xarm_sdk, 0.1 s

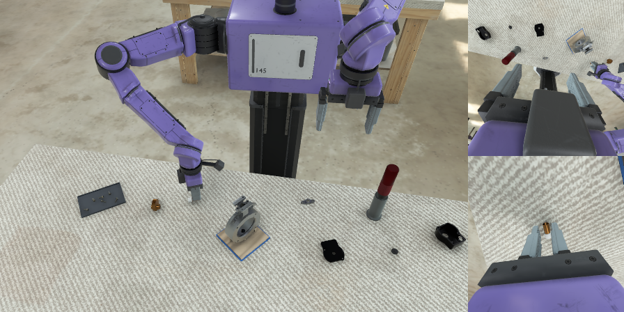R 384 -252 38, 0 0 -100, 94 34 -1, 24. L 500 143 471, 0 -1 -100, 0 -100 1, 94. Camera 1136 -5 1008, -69 -10 -72, -12 99 -3
right.set_servo_cartesian([384.1, -252.0, 37.9, -179.7, 0.0, 110.0])
right.set_gripper_position(215)
left.set_servo_cartesian([499.8, 143.1, 471.3, 179.5, -0.1, 0.0])
left.set_gripper_position(850)

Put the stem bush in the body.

right.set_servo_cartesian([384.2, -252.0, 20.8, -179.7, 0.0, 110.1])
left.set_servo_cartesian([499.7, 143.3, 471.3, 179.5, -0.1, 0.0])
